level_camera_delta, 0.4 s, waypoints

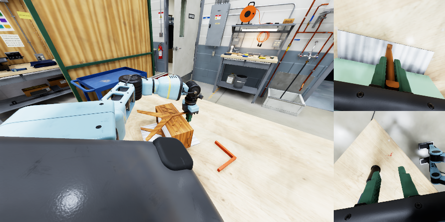R 434 319 -276, 0 100 0, -93 0 -38, 34. L 138 456 549, 2 100 1, 36 0 -93, 13. Base. Head 68 36. Camera 558, 0 58 81, 100 0 0

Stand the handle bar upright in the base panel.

R500500500 L500500499499500500521
